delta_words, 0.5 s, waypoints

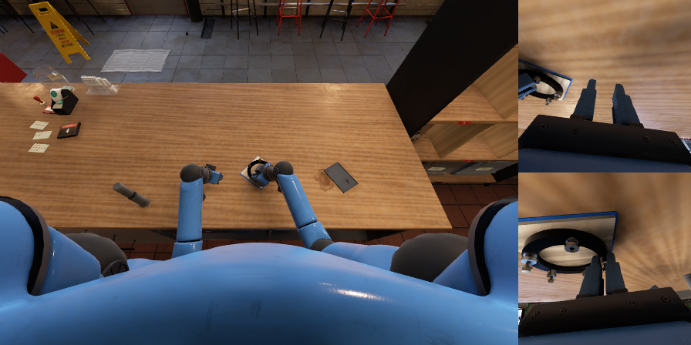R -22 807 402, -51 81 28, -50 -2 -87, 11. L -195 771 390, 16 89 43, -94 0 35, 28. Base. Head 0 62. Camera 846, 0 88 47, 100 0 0

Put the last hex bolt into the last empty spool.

R right 2 up 3 near 1 tipaway 0 open 15 L right 0 B500500500 E500500
